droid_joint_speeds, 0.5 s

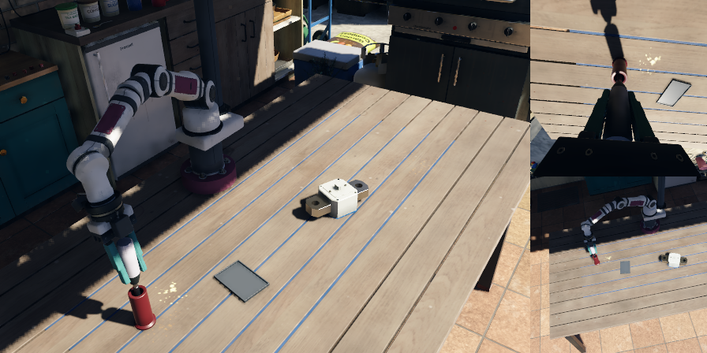R joints 67 55 51 -11 83 -95, 267 -498 154, 23 0 -97, 0 100 0, 32. Camera 943 -900 860, -52 65 -56, 80 60 -4

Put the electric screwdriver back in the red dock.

[-0.01, 0.05, 0.12, 0.09, -0.21, 0.04, 1.00]
